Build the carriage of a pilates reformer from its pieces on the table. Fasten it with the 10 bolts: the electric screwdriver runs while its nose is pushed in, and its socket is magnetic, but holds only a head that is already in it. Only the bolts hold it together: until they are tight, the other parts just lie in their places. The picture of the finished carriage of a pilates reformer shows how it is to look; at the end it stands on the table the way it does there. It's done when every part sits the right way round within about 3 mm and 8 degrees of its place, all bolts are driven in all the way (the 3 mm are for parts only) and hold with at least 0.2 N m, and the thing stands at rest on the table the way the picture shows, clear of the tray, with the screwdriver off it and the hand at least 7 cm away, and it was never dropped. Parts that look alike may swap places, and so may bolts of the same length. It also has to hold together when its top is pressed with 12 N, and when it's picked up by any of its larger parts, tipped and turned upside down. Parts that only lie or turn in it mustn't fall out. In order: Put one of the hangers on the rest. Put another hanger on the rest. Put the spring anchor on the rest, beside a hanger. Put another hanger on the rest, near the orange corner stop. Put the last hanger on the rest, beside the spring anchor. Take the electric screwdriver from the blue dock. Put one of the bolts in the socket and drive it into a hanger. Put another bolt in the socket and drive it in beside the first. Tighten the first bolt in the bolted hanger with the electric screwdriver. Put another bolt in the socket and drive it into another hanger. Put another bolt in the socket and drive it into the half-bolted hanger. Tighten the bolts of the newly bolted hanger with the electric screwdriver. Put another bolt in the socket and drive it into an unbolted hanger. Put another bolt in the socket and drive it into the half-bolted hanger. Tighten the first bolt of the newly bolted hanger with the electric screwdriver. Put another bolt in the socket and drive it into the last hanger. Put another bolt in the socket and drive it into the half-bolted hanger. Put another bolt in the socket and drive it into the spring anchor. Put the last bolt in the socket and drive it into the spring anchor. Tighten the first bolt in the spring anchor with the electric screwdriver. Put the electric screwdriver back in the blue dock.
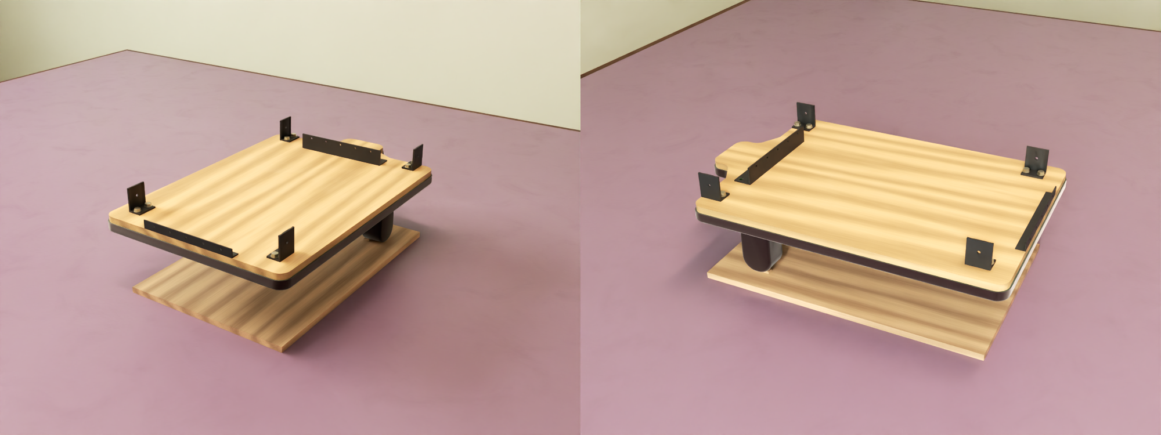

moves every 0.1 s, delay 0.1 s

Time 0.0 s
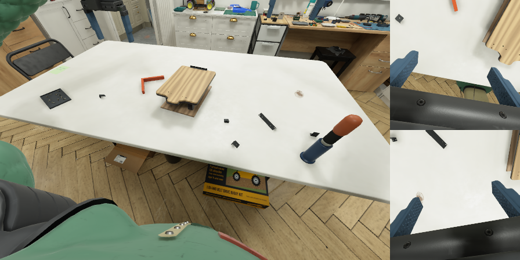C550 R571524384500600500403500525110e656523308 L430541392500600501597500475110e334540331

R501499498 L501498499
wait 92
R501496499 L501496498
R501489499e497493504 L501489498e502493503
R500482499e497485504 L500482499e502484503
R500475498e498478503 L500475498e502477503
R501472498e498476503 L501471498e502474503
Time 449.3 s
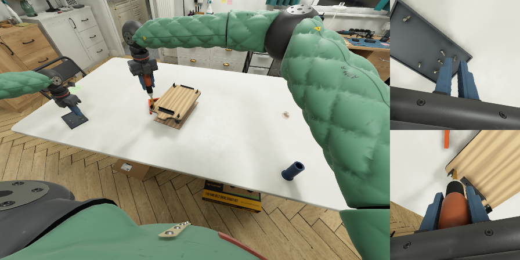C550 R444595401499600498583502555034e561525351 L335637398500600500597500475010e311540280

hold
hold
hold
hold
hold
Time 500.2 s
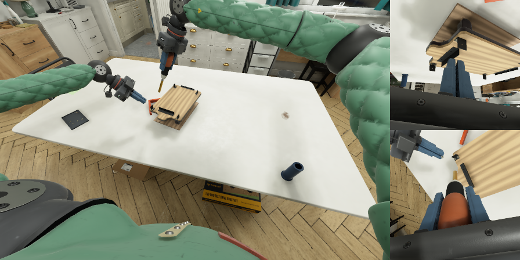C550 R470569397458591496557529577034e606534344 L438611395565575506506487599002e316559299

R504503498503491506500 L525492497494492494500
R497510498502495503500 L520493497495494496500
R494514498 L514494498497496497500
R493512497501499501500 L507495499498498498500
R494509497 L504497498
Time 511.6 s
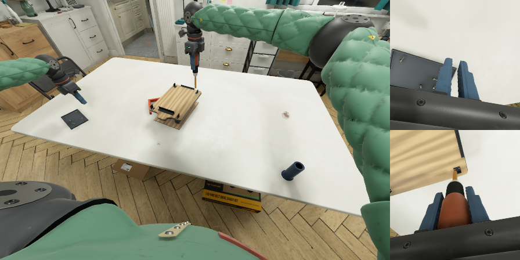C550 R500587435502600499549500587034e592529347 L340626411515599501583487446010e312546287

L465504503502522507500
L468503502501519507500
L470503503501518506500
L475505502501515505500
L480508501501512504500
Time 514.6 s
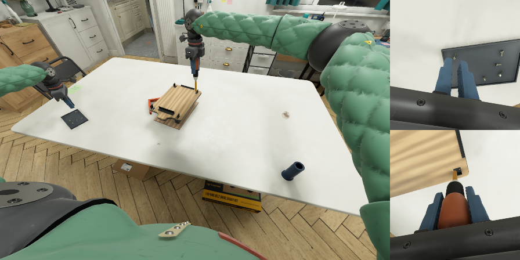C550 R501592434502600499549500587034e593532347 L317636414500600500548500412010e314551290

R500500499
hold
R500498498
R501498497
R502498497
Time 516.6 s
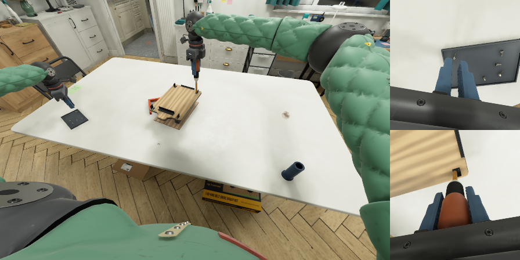C550 R501594434502600499549500587034e594532347 L317636414500600500548500412010e314551290

hold
hold
hold
hold
hold
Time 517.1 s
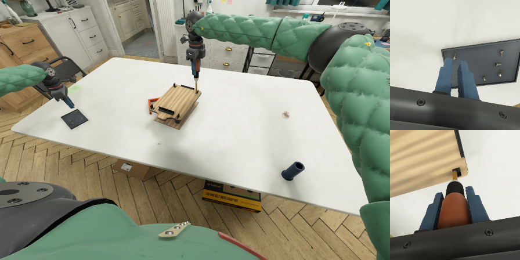C550 R501594434502600499549500587034e594533347 L317636414500600500548500412010e314551290

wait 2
R501496499
R501494499
R500494498
R499496497
R499498498
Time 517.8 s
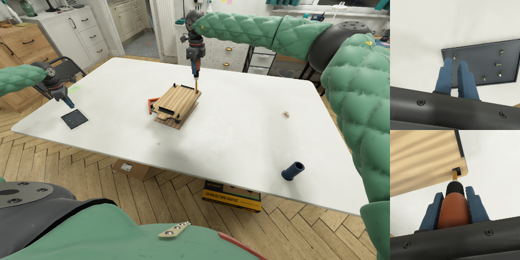C550 R501593434502600499549500587034e594532347 L317636414500600500548500412010e314551290

R500499499
R500499498
R501499497
R502498498
R502497500
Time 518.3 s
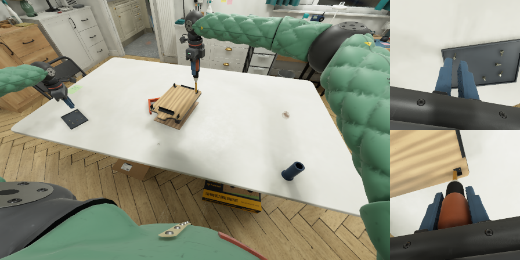C550 R501593434502600499549500587034e594532347 L317636414500600500548500412010e314551290

R501497501
R499498500
R498498498
R499497497
hold
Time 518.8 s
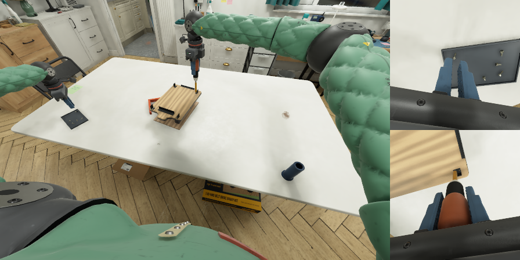C550 R501593434502600499549500587034e593532348 L317636414500600500548500412010e314551290

R502497499
R503498499
R503498500
hold
R502498499
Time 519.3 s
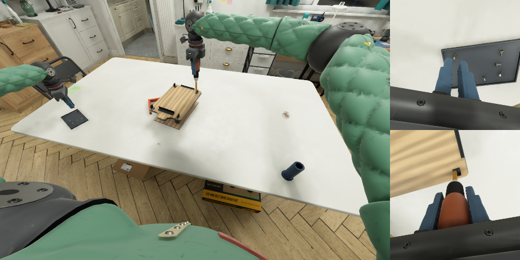C550 R501593435502600499549500587034e594532348 L317636414500600500548500412010e313551290

hold
hold
hold
hold
hold
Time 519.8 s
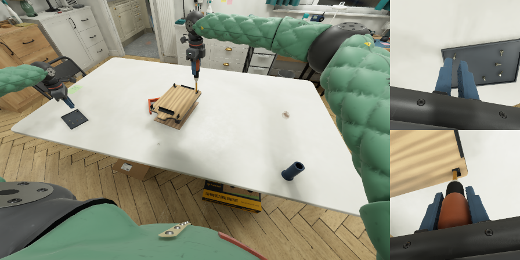C550 R502594435502600499549500587034e594533347 L317636414500600500548500412010e314551290

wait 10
R501496499
R500494499
R500491499
R500489499
R500486499
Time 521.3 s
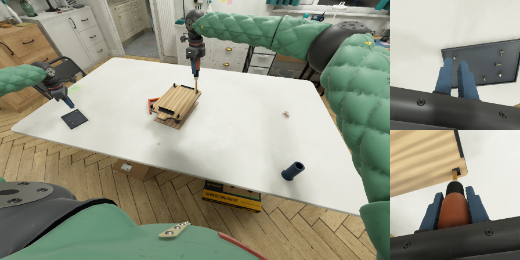C550 R501593435502600499549500587034e593532347 L317636414500600500548500412010e313551290

R500484499
R499484499
hold
hold
hold
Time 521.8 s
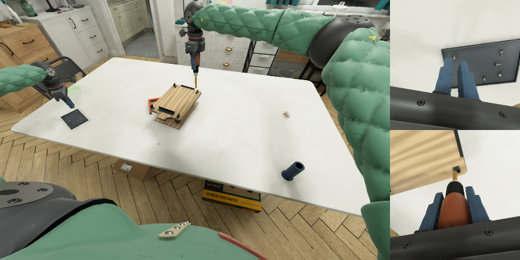C550 R501586435502600499549500587034e593529347 L317636414500600500548500412010e314551290

hold
R501497498
hold
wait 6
R501501498
R501506497
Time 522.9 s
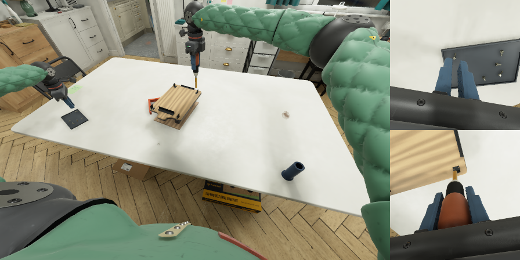C550 R501586435502600499549500587034e593529347 L317636414500600500548500412010e314551290

R501509497
R500508497
R500506498
R501505498
R501503498
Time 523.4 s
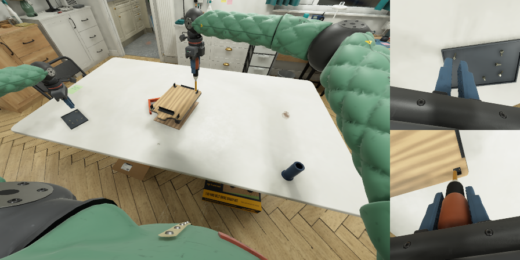C550 R501592434502600499549500587034e593531347 L317636414500600500548500412010e314551290

R501501498
hold
R500499499
R500499498
R501498497
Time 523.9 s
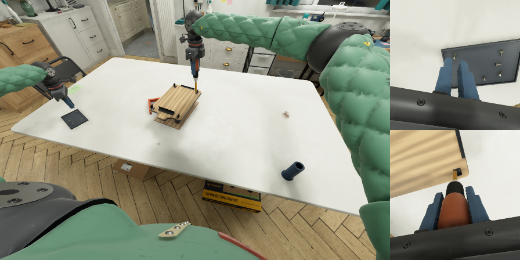C550 R501593434502600499549500587034e593532348 L317636414500600500548500412010e314551290

R502497498
R503497500
R502498501
R500498501
R500498499
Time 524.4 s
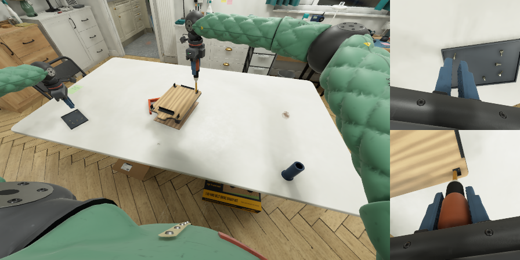C550 R501593435502600499549500587034e594533348 L317636414500600500548500412010e313551290

R500498497
R502497498
R503497499
hold
R502499499
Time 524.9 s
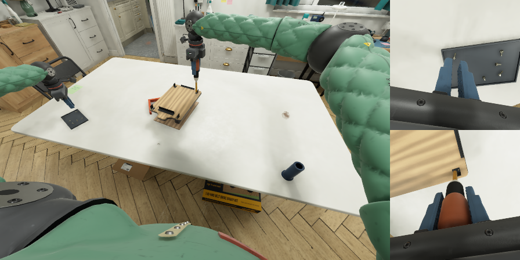C550 R501593435502600499549500587034e594533348 L317636414500600500548500412010e314551290

hold
hold
hold
R501497498
hold
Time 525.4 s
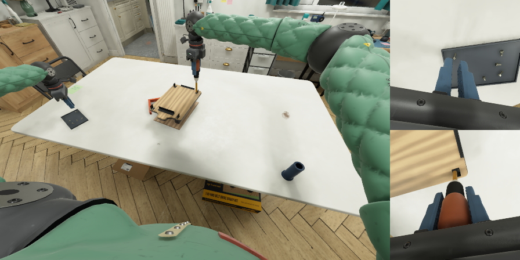C550 R502594435502600499549500587034e594533347 L317636414500600500548500412010e314551290

hold
hold
hold
hold
hold
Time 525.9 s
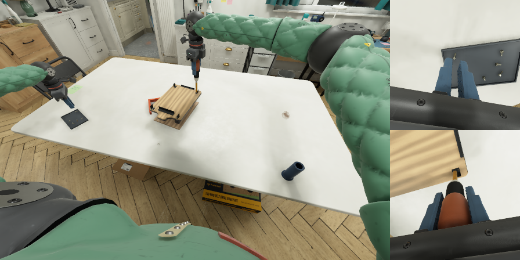C550 R502594435502600499549500587034e594533347 L317636414500600500548500412010e314551290

hold
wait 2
R501496498
R500495498
R500494498
R500492499
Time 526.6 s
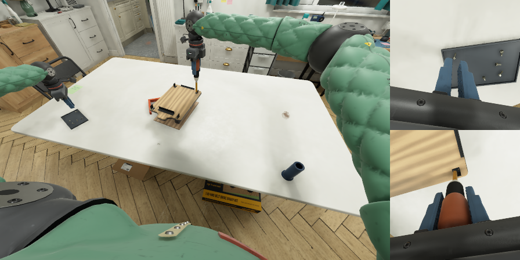C550 R501593434502600499549500587034e594533347 L317636414500600500548500412010e313551290

R500489499
R500486499
R499484499
R499485499
R500491499
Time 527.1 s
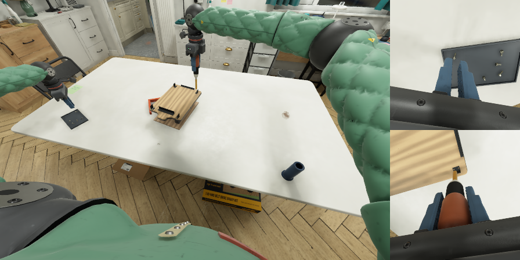C550 R501588435502600499549500587034e593530347 L317636414500600500548500412010e313551290

R501496499
hold
hold
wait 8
R501501498
R500505498
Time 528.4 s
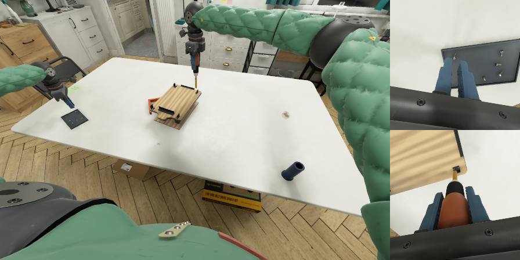C550 R501587435502600499549500587034e593529347 L317636414500600500548500412010e314551290

R500507497
R500508497
R501507498
R502504498
R502502498
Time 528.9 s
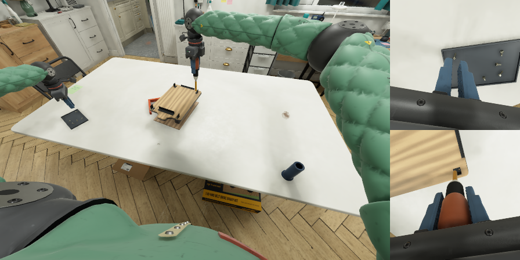C550 R501592434502600499549500587034e593532347 L317636414500600500548500412010e314551290

R501502498
R501501499
R501499500
hold
R499497498
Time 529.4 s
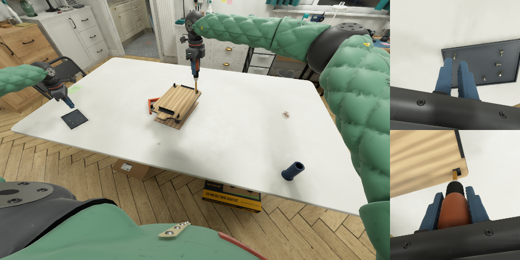C550 R501593435502600499549500587034e593533348 L317636414500600500548500412010e314551290

R500497496
R501497496
R503498498
R503498500
R502498500
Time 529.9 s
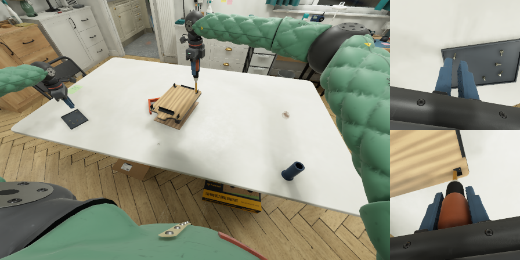C550 R501593434502600499549500587034e594533348 L317636414500600500548500412010e314551290

R500498499
R500497499
R502497500
hold
hold
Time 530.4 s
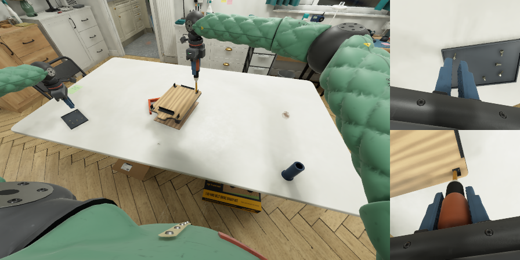C550 R502593435502600499549500587034e594533348 L317636414500600500548500412010e314551290

hold
hold
hold
hold
hold
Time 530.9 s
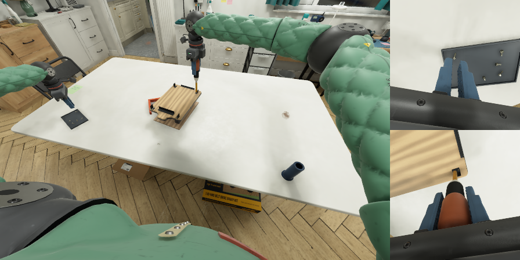C550 R502594435502600499549500587034e594533347 L317636414500600500548500412010e314551290

R501498499
hold
hold
hold
hold
hold
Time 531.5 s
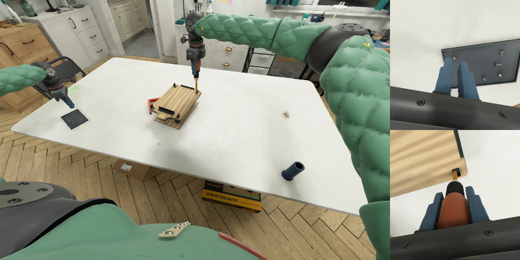C550 R502594435502600499549500587034e594533348 L317636414500600500548500412010e314551290

hold
R501497498
hold
R501496498
R501495499
R501493499
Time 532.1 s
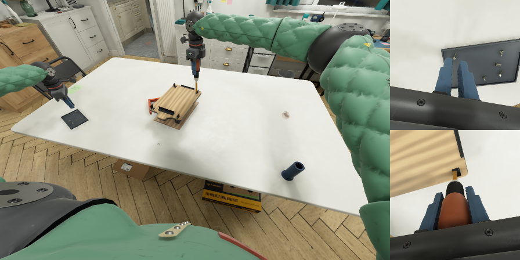C550 R502593435502600499549500587034e594533347 L317636414500600500548500412010e314551290

R500490499
R499486498
R499484498
R499484499
R500489499
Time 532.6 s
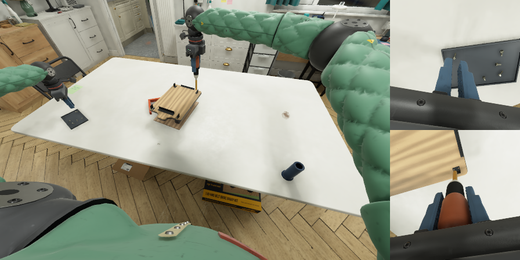C550 R501589435502600499549500587034e593530347 L317636414500600500548500412010e314551290

hold
hold
hold
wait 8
R501500498
R501505497
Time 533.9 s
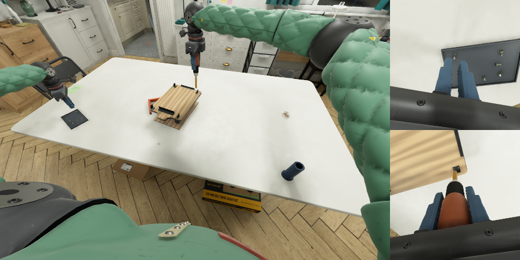C550 R501587435502600499549500587034e593529347 L317636414500600500548500412010e314551290

R501508497
R500509498
R501507498
R501505498
R501503498
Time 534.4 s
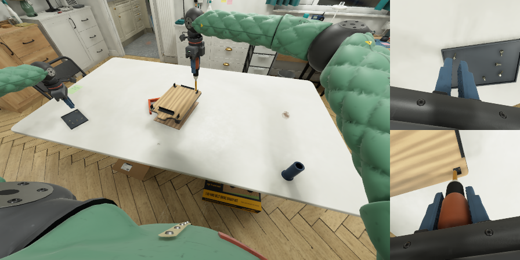C550 R501592434502600499549500587034e593532347 L317636414500600500548500412010e314551290

R501501499
R501500499
R502498498
R502498498
R501497500
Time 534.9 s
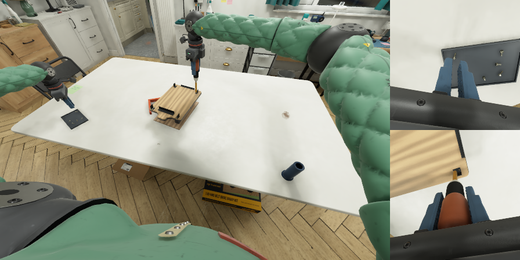C550 R501593434502600499549500587034e594533348 L317636414500600500548500412010e314551290

R499497500
R498497499
R499498497
hold
hold
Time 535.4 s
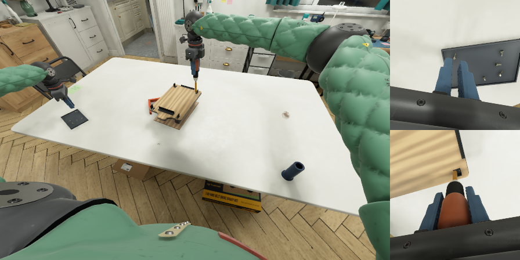C550 R501593434502600499549500587034e593533348 L317636414500600500548500412010e314551290

hold
R502497500
R503497500
R503498499
R502499499
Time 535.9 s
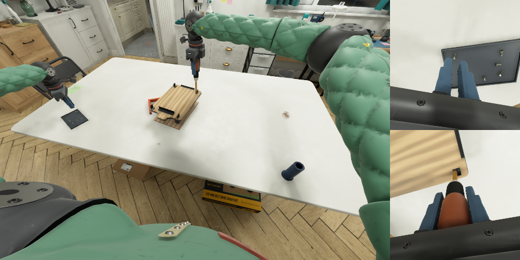C550 R501593435502600499549500587034e594533348 L317636414500600500548500412010e314551290

R502499499
hold
hold
hold
hold
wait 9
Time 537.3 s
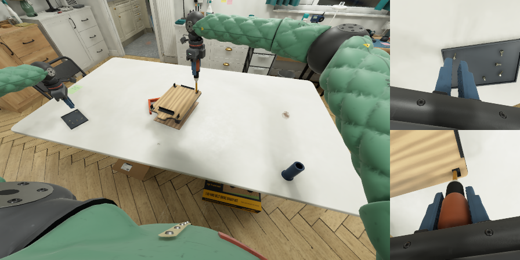C550 R502594435502600499549500587034e594533348 L317636414500600500548500412010e314551290

hold
R501496498
R501494498
R501493499
R500490499
R499487499
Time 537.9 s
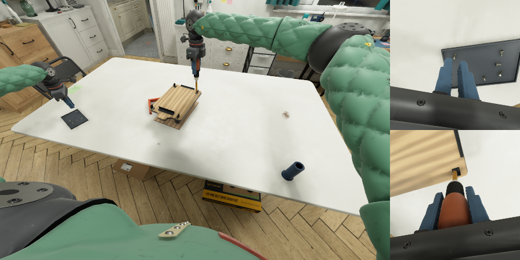C550 R502593435502600499549500587034e594533347 L317636414500600500548500412010e314551290

R498484499
R498484498
R499488498
hold
hold
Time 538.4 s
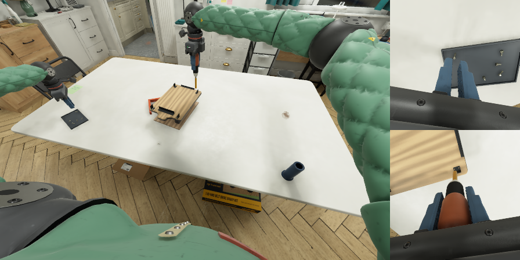C550 R501587435502600499549500587034e593530347 L317636414500600500548500412010e314551290

hold
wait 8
R501498498
R501502498
R501507498
R501509498
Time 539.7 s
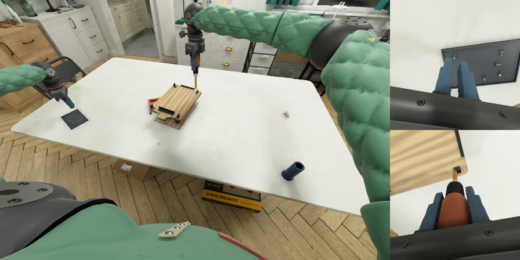C550 R501588435502600499549500587034e593530347 L317636414500600500548500412010e314551290

R501508498
R501506498
R501503498
R501501498
R501500498
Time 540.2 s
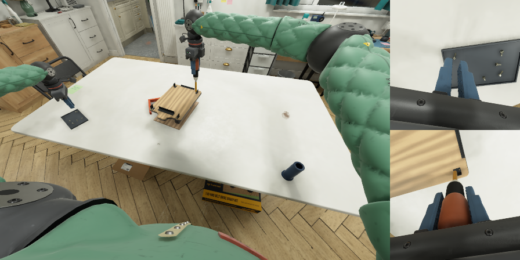C550 R501593434502600499549500587034e593533348 L317636414500600500548500412010e314551290

R501499498
R501498498
R502498498
R502498499
R502497501
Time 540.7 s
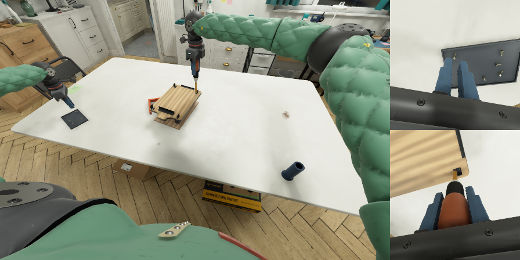C550 R501593434502600499549500587034e594533348 L317636414500600500548500412010e314551290

R500497501
R499498500
R498498498
R500498497
R502497498
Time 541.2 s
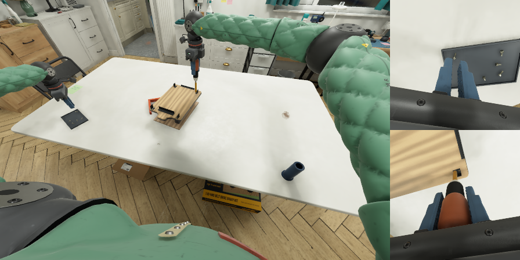C550 R500594435502600499549500587034e593533348 L317636414500600500548500412010e314551290

R503497499
R503497499
R502498499
R501499499
hold
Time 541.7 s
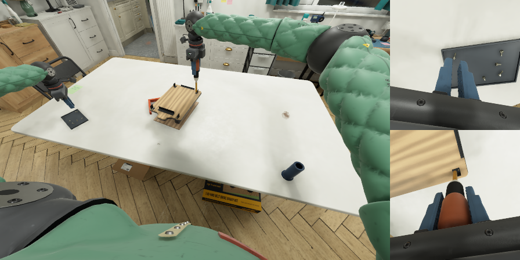C550 R501594435502600499549500587034e594533348 L317636414500600500548500412010e313551290

hold
hold
hold
hold
hold
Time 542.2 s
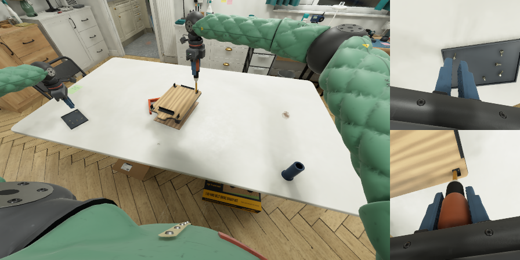C550 R501594435502600499549500587034e594533348 L317636414500600500548500412010e314551290

hold
hold
hold
hold
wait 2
R501495498
